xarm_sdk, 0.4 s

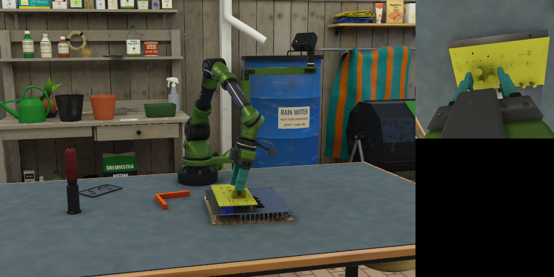R 433 57 98, 0 -24 -97, -100 2 0, 57. Camera 1863 -316 510, -97 19 -17, 19 98 -1
arm.set_servo_cartesian([433.1, 56.7, 98.4, -179.7, -14.2, -91.0])
arm.set_gripper_position(516)

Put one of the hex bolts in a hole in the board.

arm.set_servo_cartesian([424.4, 40.9, 120.4, -180.0, -9.0, -80.2])
arm.set_gripper_position(227)
